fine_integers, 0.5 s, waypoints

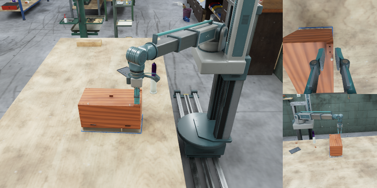R 546 635 210, 0 0 -100, 5 100 0, 23. Base. Camera 527 1648 899, 0 -84 -55, -100 0 0
54632,63514,20978,751,31405,-43,2313,0,0,0

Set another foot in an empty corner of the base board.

54782,63453,22105,754,31427,-53,2314,0,-10,0
